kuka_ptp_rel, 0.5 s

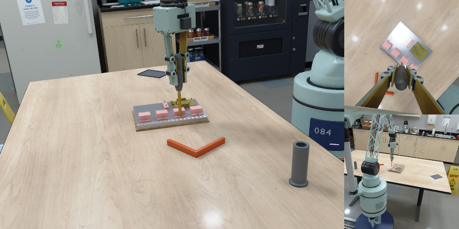R joints 56 20 123 0 37 -125, 352 -485 176, 0 0 -100, -93 37 -1, 31. Torso joints 6. Base. Camera 1488 57 550, -83 -42 -38, -43 90 -6

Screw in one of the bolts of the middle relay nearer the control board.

PTP_REL {A1 -0.11, A2 0.26, A3 -0.09, A4 -0.24, A5 -0.01, A6 0.30}
GRIP(0.5)
